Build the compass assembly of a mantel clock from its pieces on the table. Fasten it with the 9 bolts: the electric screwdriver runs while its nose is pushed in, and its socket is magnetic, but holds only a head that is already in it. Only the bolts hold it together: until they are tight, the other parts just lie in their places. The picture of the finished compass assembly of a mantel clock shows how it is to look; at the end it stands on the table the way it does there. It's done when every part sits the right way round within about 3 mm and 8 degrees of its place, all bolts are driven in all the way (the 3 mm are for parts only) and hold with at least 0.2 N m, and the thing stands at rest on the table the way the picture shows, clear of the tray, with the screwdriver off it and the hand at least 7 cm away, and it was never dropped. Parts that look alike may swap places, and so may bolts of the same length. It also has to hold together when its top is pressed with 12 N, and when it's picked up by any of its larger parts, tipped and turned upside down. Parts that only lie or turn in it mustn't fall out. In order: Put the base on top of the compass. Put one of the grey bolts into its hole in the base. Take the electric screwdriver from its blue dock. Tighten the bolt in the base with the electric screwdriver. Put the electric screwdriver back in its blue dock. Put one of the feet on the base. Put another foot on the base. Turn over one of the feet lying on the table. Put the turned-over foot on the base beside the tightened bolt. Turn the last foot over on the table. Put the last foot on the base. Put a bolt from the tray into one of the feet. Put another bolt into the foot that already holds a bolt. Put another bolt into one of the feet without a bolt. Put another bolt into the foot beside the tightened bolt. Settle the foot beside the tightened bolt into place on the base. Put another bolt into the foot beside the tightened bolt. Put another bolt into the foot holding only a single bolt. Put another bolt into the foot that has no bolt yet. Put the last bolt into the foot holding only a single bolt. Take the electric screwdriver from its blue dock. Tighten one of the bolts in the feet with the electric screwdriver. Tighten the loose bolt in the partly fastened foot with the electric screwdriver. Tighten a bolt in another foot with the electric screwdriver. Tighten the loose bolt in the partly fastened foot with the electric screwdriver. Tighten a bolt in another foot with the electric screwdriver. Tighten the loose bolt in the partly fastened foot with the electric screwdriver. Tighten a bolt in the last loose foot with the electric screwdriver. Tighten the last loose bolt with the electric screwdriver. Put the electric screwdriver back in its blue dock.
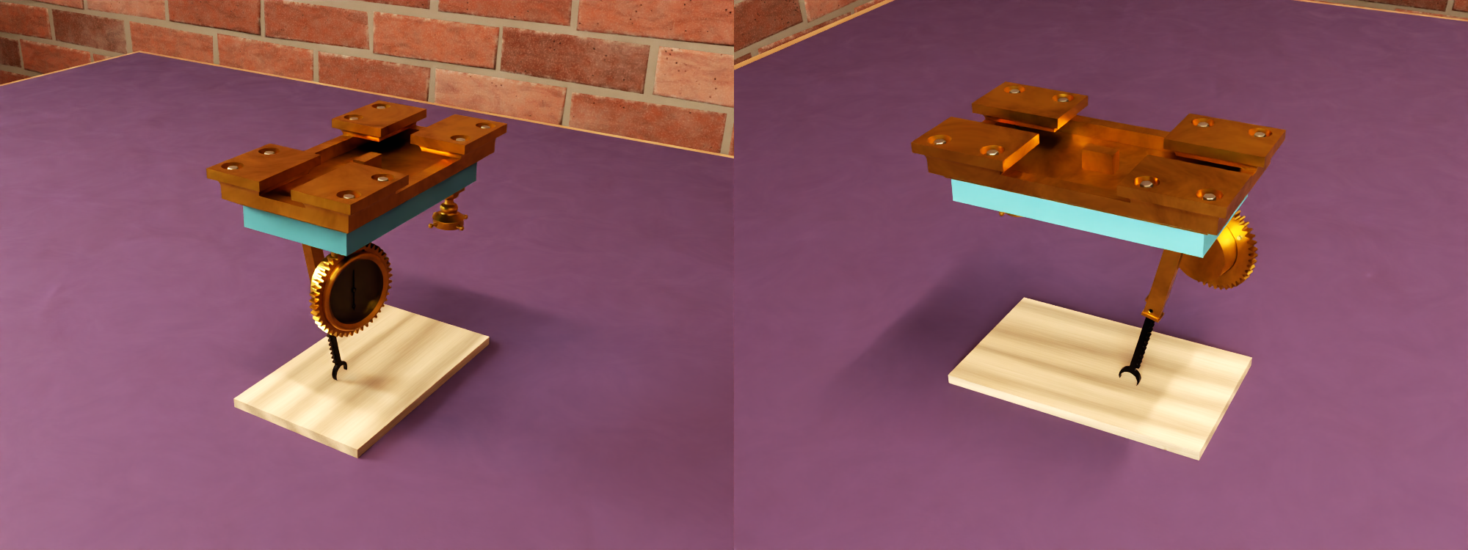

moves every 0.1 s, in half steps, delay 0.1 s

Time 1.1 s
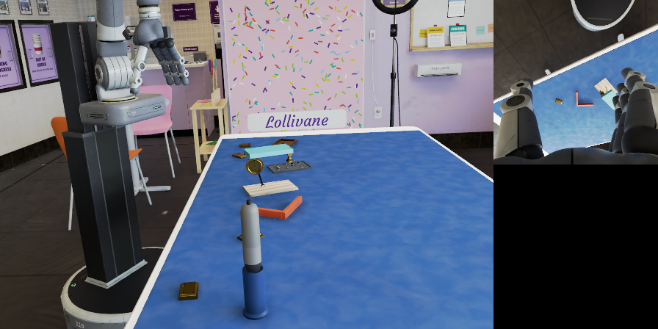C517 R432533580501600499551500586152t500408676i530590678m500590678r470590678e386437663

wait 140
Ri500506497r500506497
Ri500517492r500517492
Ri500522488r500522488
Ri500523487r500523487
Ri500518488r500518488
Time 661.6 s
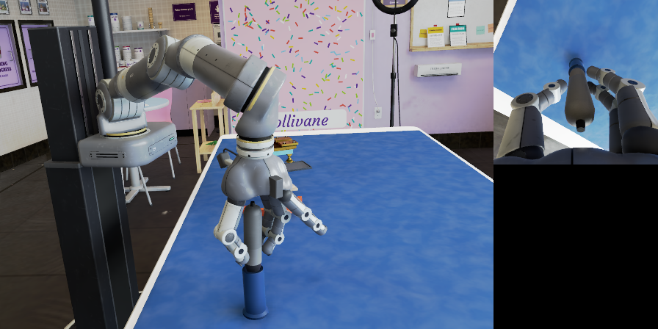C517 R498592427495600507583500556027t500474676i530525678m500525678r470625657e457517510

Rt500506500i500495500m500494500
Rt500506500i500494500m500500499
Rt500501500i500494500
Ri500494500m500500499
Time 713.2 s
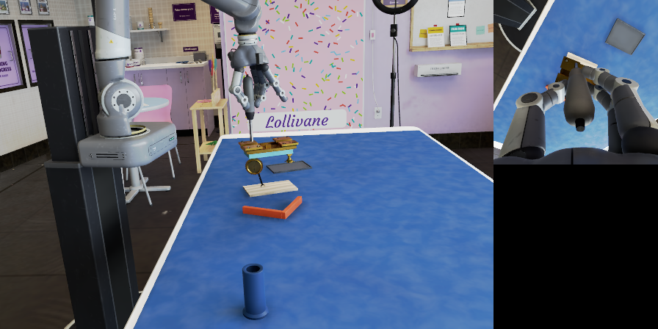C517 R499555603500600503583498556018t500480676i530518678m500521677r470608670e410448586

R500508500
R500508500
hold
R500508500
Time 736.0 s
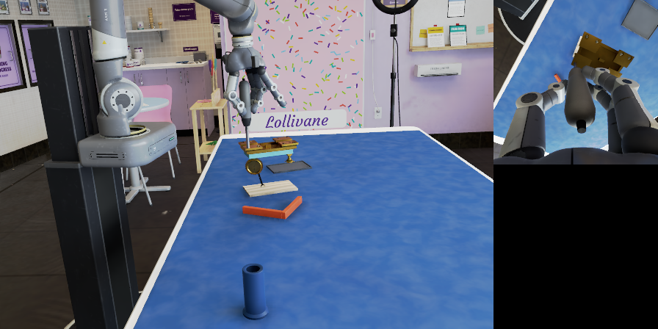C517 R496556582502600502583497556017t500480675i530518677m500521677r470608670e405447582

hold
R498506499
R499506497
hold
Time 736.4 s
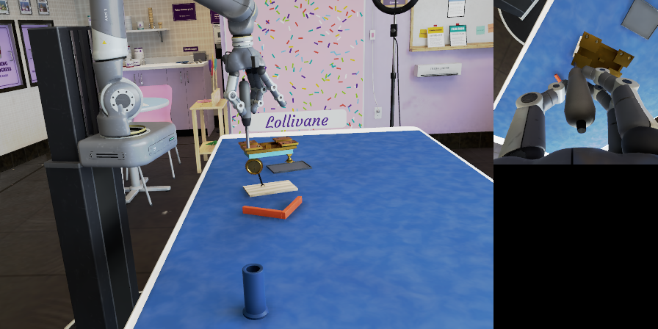C517 R496556582502600503583497556017t500480675i530518677m500521677r470608670e405447582

hold
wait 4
R498504499
R498498499
R500488500
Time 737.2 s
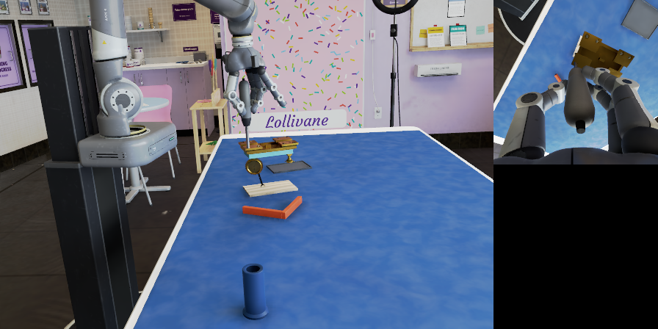C517 R496555582502600503583497556017t500480676i530518677m500521677r470608670e404448582

R500478500
R510468502i500483493
R525462503
R538472504
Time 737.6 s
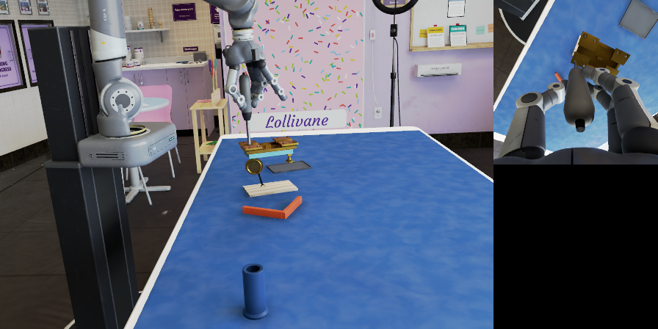C517 R500549582502600502583497556017t500480676i530518677m500521677r470608670e405448582

R538486504
R525496503
hold
hold
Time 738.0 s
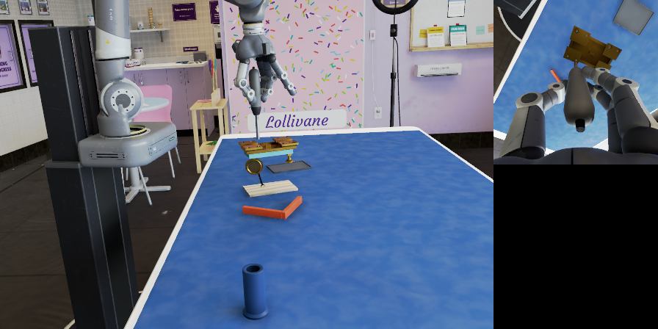C517 R505548583502600502583498556017t500480676i530518677m500521677r470608670e410448584

hold
hold
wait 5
R500500500
R499502502
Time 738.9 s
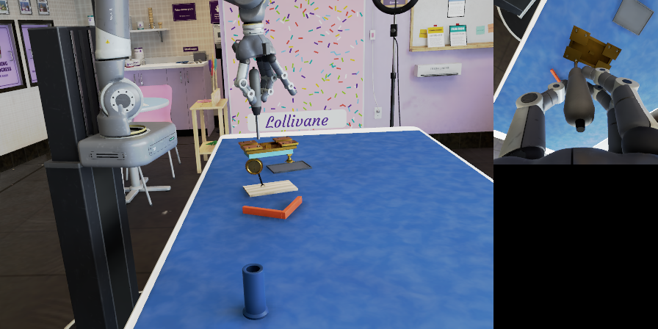C517 R504548583502600502583497556017t500480676i530518677m500521677r470608670e410448584

R498506504
R498508504
R496508503
R496508503
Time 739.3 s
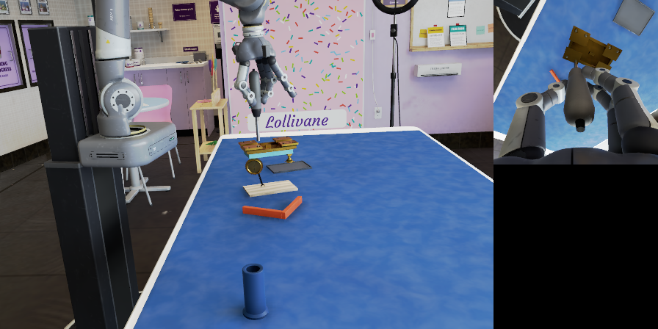C517 R504550583502600502583497556017t500480676i530518677m500521677r470608670e410448584

R497508505
R500506504
R501506503
R498506499
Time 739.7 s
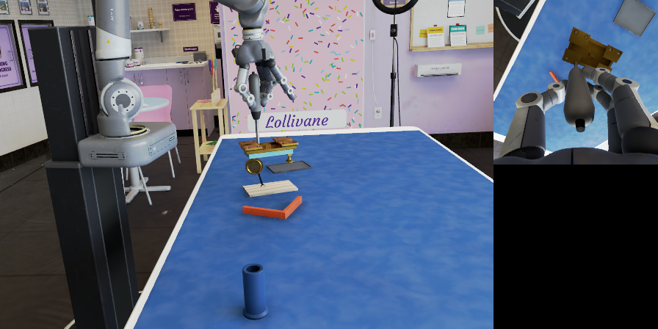C517 R504552584502600502583497556017t500480676i530518677m500521677r470608670e411448585

R499508497
R501506498
R502504501
R500504500
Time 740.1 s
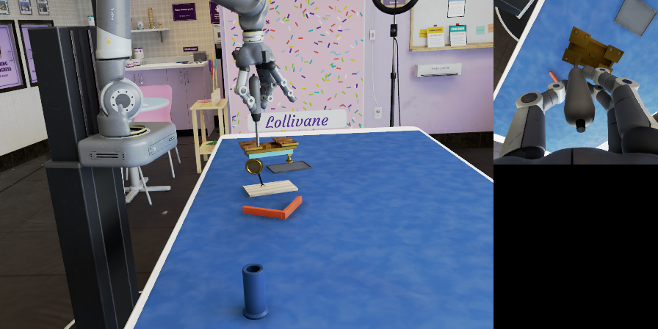C517 R504553584502600502583497556017t500480676i530518677m500521677r470608670e411448585

hold
R500504500
hold
R500504500
R498506499
hold
R500504500
R500504500
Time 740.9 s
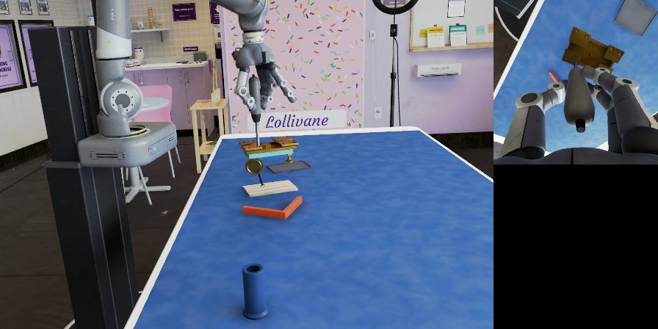C517 R504554584502600502583497556017t500480676i530518677m500521677r470608670e411448585

hold
R500504500
hold
R500504500
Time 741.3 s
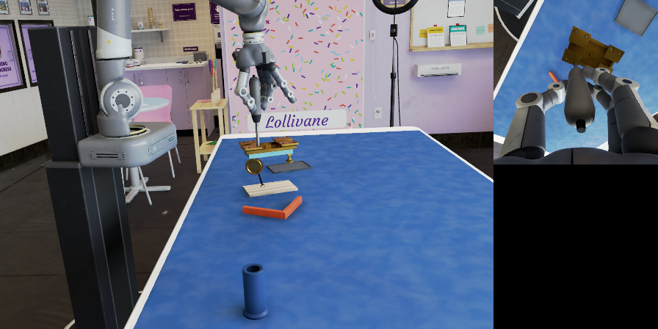C517 R504554584502600502583497556017t500480676i530518677m500521677r470608670e412448585

R498506499
hold
R499504502
hold
hold
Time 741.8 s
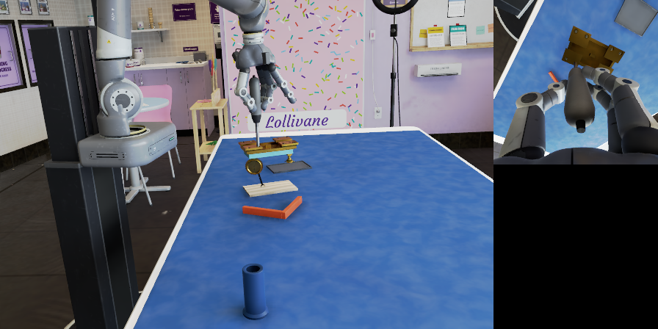C517 R504554584502600502583497556017t500480676i530518677m500521677r470608670e412448585

R500504500
hold
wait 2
R500506500
hold
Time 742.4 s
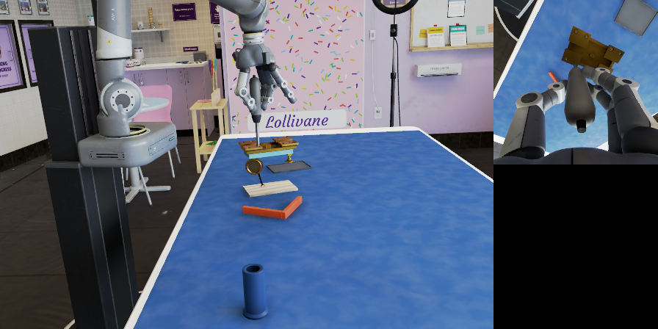C517 R504554584502600502583497556017t500480676i530518677m500521677r470608670e412448585

R498508499
hold
hold
hold
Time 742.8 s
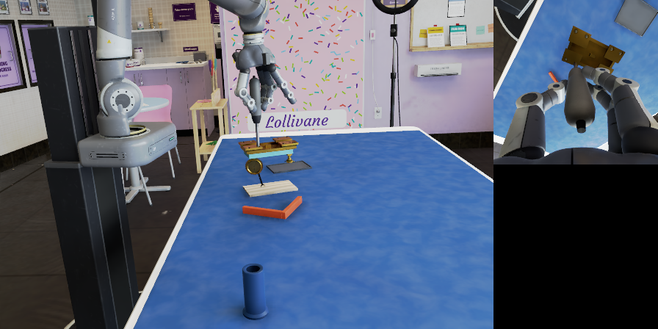C517 R504555584502600502583497556017t500480676i530518677m500521677r470608670e412448585

R497506501
hold
R497508501
hold
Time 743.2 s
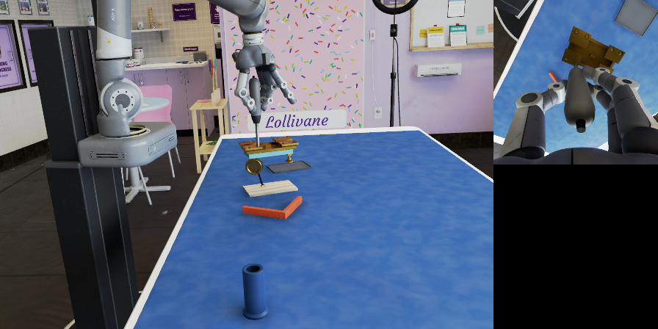C517 R504555584502600502583497556017t500480676i530518677m500521677r470608670e412448585

hold
R500506500
hold
hold
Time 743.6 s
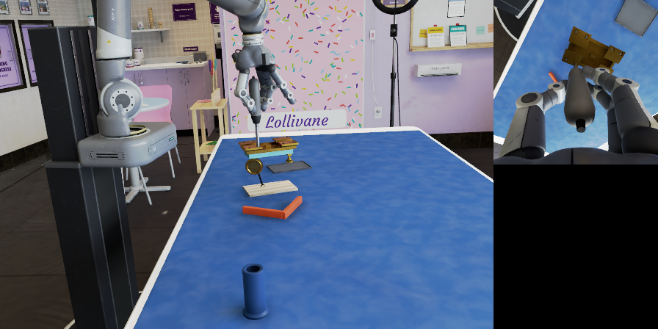C517 R504555584502600502583497556017t500480676i530518677m500521677r470608670e412448585

hold
R498508499
hold
Ri500483494
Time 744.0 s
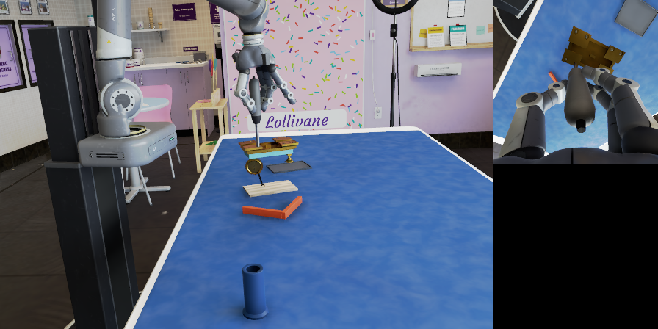C517 R504555584502600502583497556017t500480676i530518677m500521677r470608670e412448585

hold
hold
R500508500
Rt500522491
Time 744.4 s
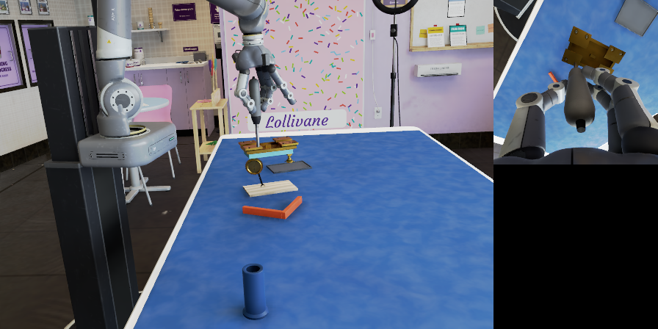C517 R504555584502600503583497556017t500480676i530518677m500521677r470608670e412448585

hold
hold
R500508500
hold
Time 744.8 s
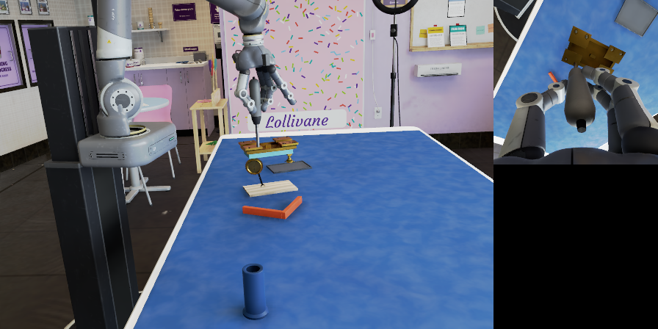C517 R504555584502600503583497556017t500480676i530518677m500521677r470608670e412448585

hold
hold
Rm500481492
hold
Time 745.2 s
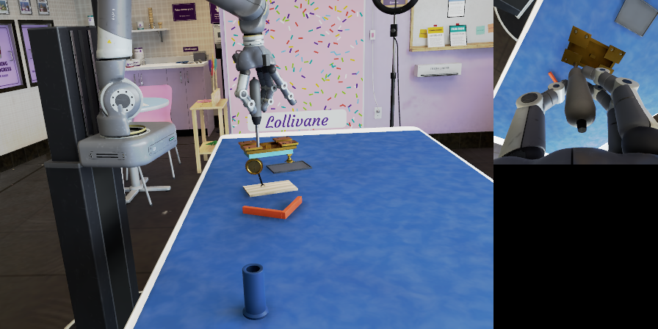C517 R504556584502600503583497556017t500480676i530518677m500521677r470608670e412448585

R498508499
hold
R498508499
R499508497
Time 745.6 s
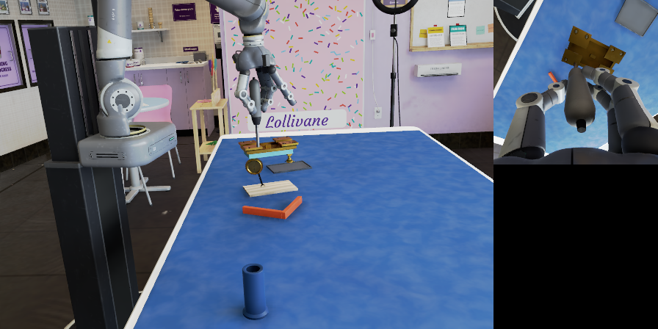C517 R504556584502600503583497556017t500480676i530518677m500521677r470608670e412448585

hold
hold
hold
hold
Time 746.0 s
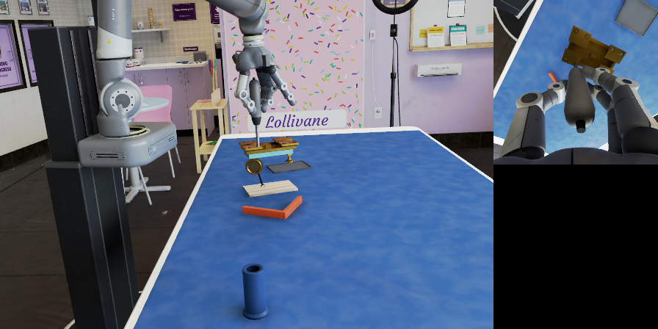C517 R504556584502600503583497556017t500480676i530518677m500520677r470608670e412448585

hold
hold
R499506502
hold
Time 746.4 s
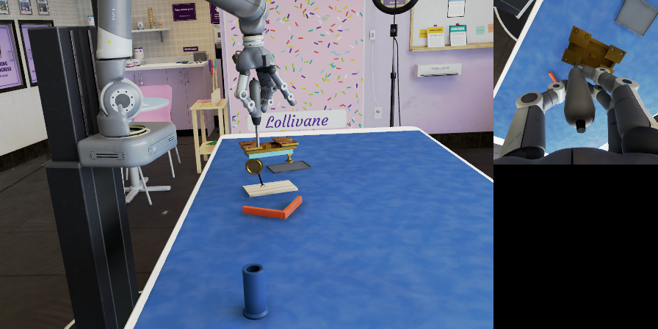C517 R504556584502600503583497556017t500480676i530518677m500521677r470608670e412448585

hold
hold
R500508500i500483493
hold
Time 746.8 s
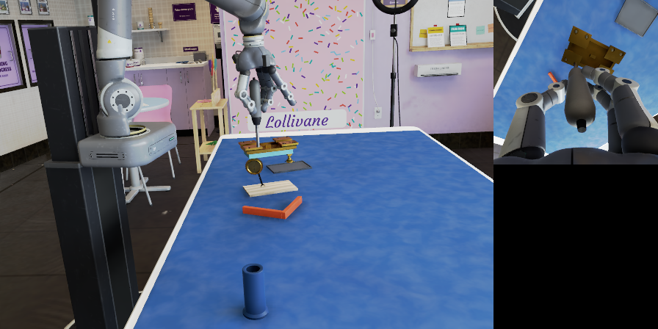C517 R504556584502600503583497556017t500480676i530518678m500521677r470608670e412448585

hold
hold
hold
R498506499
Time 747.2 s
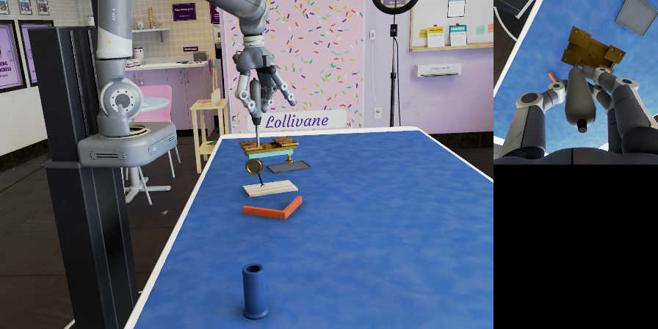C517 R504556584502600503583497556017t500480676i530518677m500521677r470608670e413448585

R498502499
R498498499m500481493
R498490499
R498480499
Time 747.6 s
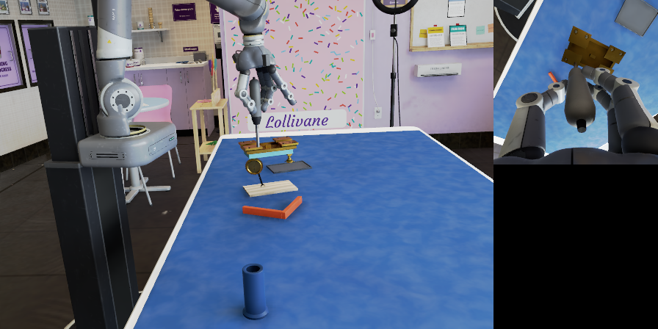C517 R504555584502600502583497556017t500480676i530518678m500521677r470608670e412448585

R502464501
R504454502
R504468502
R502488501
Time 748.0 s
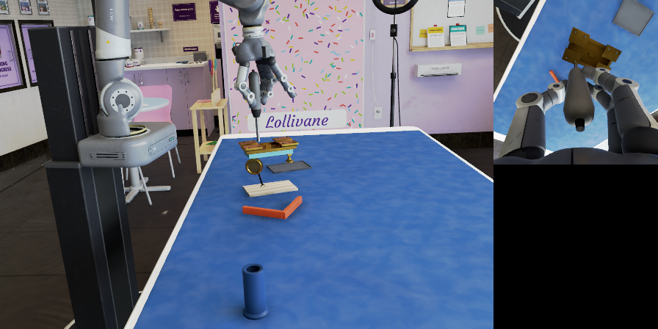C517 R504548584502600502583497556017t500480676i530518678m500520677r470608670e409448584

Rt500522490
hold
hold
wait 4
R498488490
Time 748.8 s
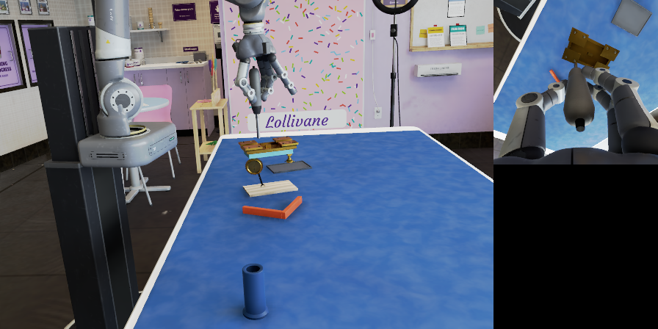C517 R505548584502600502583497556017t500480676i530518678m500520677r470608670e410448584

R498476475
R497482446
R496498414
R497510399
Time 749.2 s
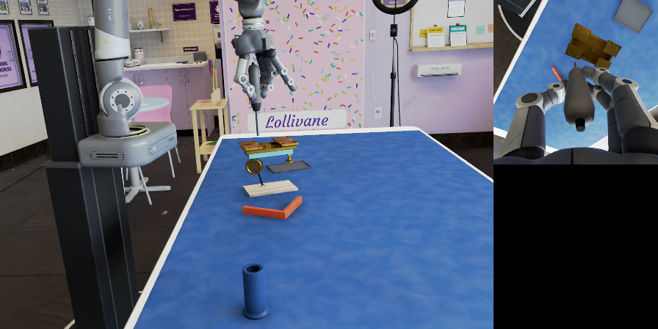C517 R504545575502600502583497556017t500480676i530518678m500520677r470608670e409448583

R496514396
R493512397
R492510395
R491508392
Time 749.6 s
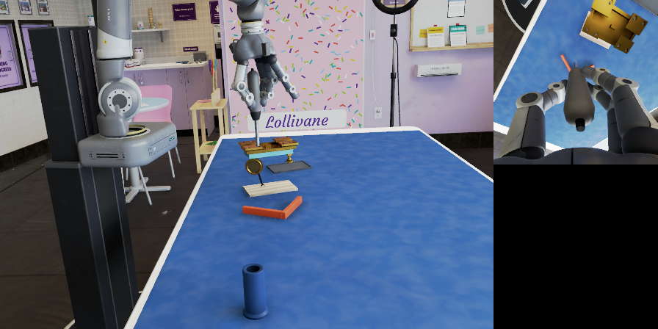C517 R503548552502600503583497556017t500480676i530518678m500520677r470608670e415448582

R491508392
R494508395e552510498
R496508395
R497508397
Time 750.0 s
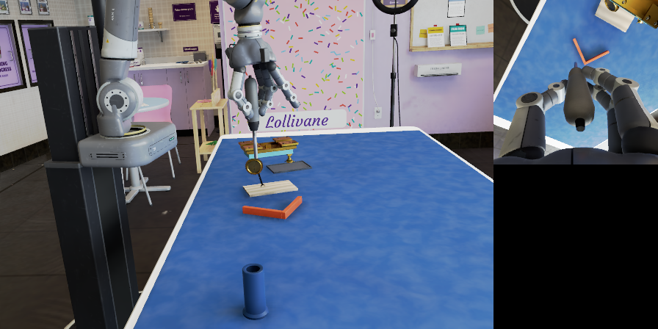C517 R501550528502600503583497556017t500480676i530518678m500520677r470608670e426451581

R494512395
R494512395
R495512394
R493510393
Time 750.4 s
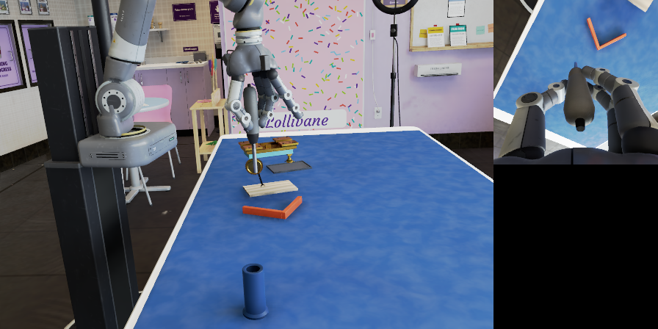C517 R501553505502600503583497556017t500480676i530518678m500520677r470608670e440456574

R491510392
R492510395
R496508396
R495508398e539544436
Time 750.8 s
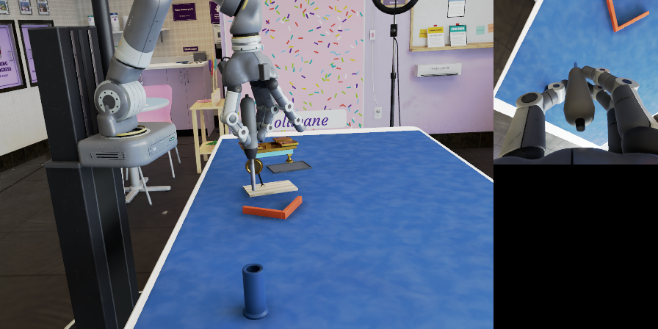C517 R499556478502600503583497556017t500480676i530518678m500520677r470608670e451464560

R493508397
R493508397
R493506397
R496508401
